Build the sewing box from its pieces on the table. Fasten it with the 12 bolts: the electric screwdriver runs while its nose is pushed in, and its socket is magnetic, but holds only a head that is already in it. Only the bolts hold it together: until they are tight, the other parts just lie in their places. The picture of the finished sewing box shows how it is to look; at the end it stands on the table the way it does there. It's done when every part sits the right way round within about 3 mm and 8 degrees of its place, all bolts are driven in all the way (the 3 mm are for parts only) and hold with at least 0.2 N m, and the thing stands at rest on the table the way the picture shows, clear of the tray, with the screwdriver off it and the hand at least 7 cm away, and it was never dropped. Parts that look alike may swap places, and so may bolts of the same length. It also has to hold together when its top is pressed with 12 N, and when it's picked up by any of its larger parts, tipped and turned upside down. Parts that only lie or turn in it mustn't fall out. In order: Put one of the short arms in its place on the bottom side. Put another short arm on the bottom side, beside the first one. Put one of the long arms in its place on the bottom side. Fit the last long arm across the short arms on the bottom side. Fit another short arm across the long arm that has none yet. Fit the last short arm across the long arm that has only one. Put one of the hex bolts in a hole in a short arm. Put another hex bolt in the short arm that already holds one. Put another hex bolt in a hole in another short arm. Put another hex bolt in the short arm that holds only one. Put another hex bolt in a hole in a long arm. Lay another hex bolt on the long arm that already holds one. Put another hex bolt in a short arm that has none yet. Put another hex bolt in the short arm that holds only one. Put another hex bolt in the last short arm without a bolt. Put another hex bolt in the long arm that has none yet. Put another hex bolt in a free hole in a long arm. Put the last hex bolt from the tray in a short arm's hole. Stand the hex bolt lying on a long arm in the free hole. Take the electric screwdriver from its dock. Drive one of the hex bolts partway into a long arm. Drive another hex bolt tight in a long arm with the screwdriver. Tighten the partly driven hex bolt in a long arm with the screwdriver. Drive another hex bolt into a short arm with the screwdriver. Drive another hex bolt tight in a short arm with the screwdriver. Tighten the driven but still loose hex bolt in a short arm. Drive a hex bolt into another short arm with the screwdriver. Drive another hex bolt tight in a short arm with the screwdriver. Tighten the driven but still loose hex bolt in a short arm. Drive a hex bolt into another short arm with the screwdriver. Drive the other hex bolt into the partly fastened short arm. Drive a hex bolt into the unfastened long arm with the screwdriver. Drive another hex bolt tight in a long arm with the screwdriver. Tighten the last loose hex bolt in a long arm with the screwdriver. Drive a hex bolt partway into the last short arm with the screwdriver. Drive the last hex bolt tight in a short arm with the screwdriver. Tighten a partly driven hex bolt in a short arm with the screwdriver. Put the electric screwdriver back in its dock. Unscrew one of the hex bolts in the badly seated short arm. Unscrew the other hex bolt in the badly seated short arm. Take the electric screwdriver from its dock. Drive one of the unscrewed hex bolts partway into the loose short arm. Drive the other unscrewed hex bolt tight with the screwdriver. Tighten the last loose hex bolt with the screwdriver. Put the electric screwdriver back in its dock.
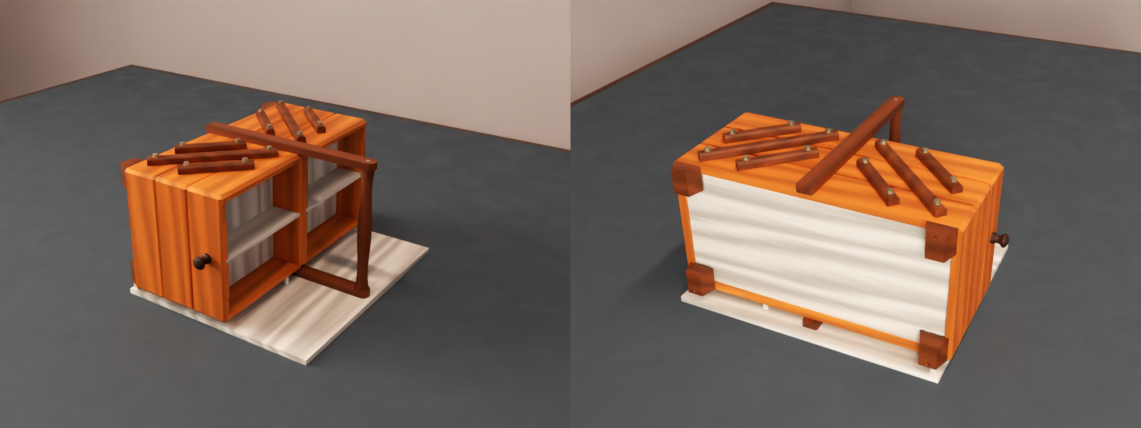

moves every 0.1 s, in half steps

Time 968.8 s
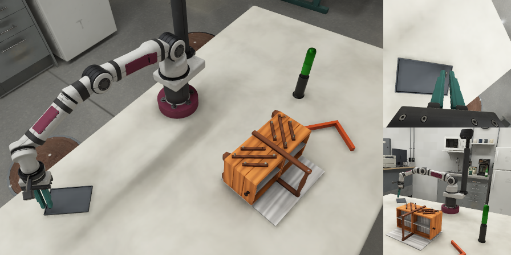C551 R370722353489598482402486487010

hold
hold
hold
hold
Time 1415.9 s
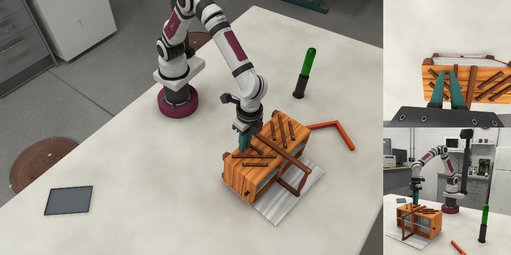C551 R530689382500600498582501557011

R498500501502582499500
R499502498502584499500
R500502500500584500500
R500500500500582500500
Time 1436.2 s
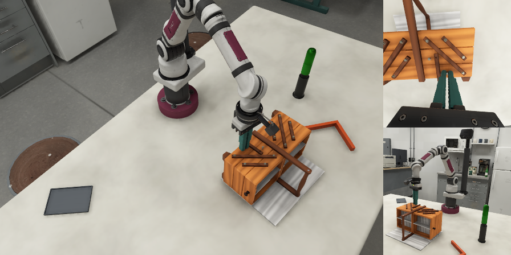C551 R530689381499600500418499443005

hold
hold
hold
hold
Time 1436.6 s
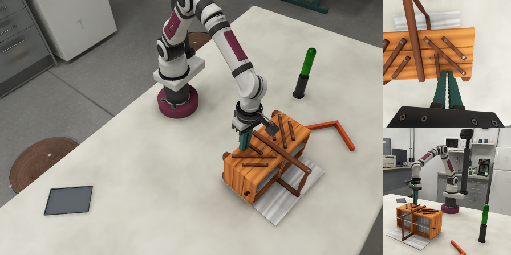C551 R530689381499600500418499443005

R500500500500478500500
R500500500500444500500
R500500500500424500500
R500500500500418500500
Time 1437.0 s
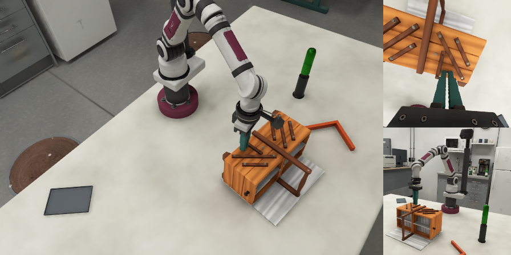C551 R531689381499600500441499419005

R500500500500416500500
R500500500500416500500
R500500500500418500500
R500502500500418500500
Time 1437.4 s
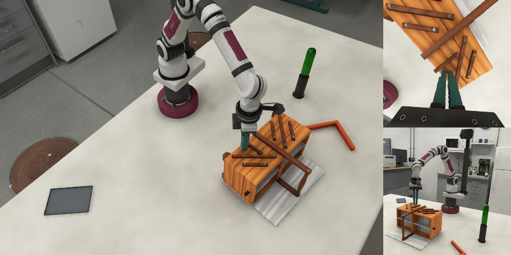C551 R531689381499600499500499400005

R502502499500418500500
R500502497500416500500
R502500499500416500500
R502500499500416500500
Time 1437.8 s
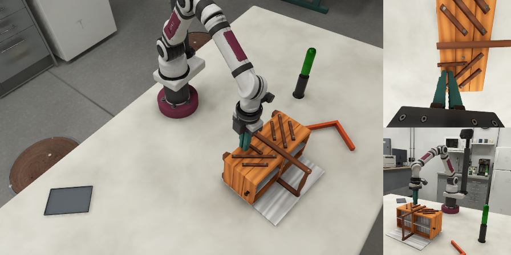C551 R531689382499600499564500423005

R502500499498416501500
R500500500500416500500
R500500500499416498500
R502500499500418500500
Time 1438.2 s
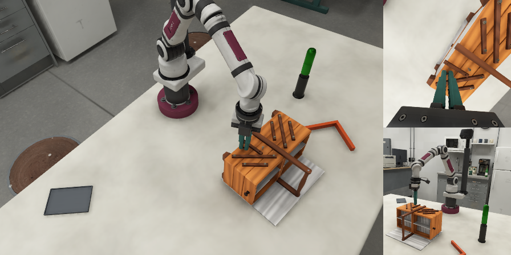C551 R531689382500600498597499475005

R502500499500418500500
R502500499500416500500
R502500499499416498500
R502502499499418498500
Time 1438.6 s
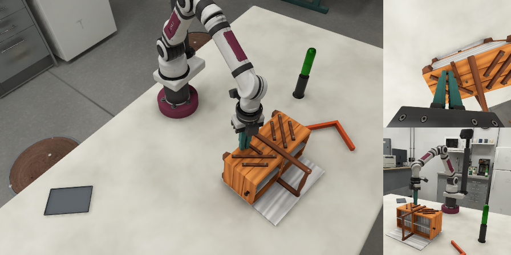C551 R530689382501600499593500536005

R500502497497418500500
R502500499498416501500
R500500497500416500500
R500500497499416498500
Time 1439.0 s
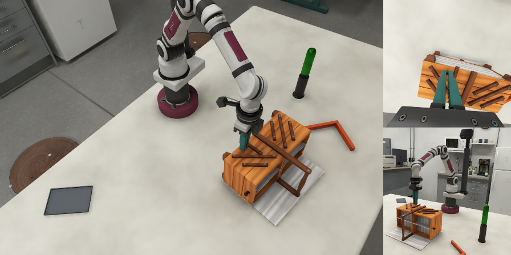C551 R530689382501600500555500583005

R500500497499416498500
R500500497497416500500
R500500497497418500500
R502500499498418501500
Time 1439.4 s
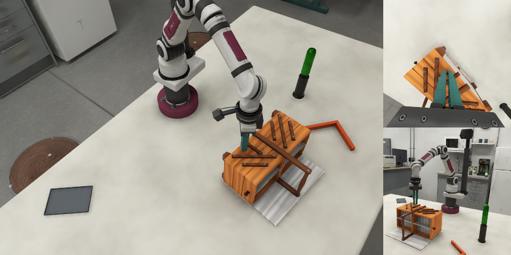C551 R530689382501600500496500600005

R502500499500416500500
R502500499499416498500
R502500499499418498500
R502500499500418500500
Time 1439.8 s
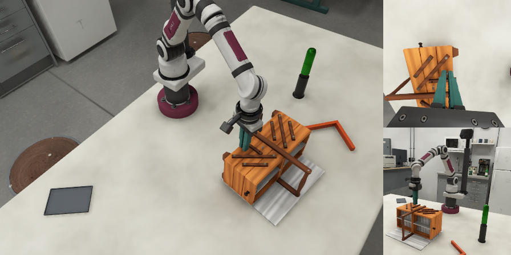C551 R530689381500600501439500579005

R502500499500418500500
R502502499499416498500
R502502499499416498500
R502500499499418498500
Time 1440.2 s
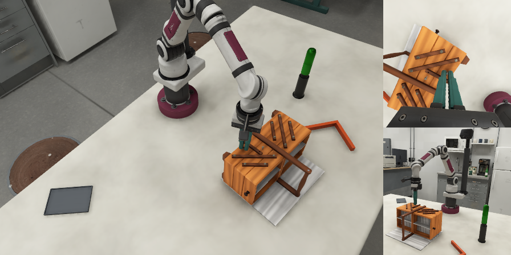C551 R530689381500600501404499529005

R502500499499438498500
R502500499500472500500
hold
R502500499499500498500
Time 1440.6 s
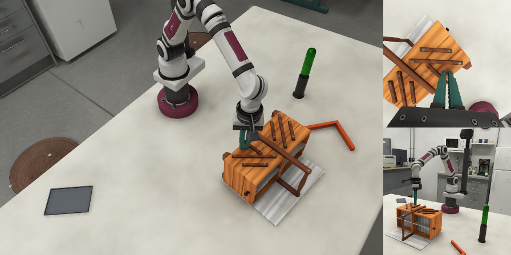C551 R530689381499600501400499509005

hold
hold
R502500499500500500515
R502500499500500500507
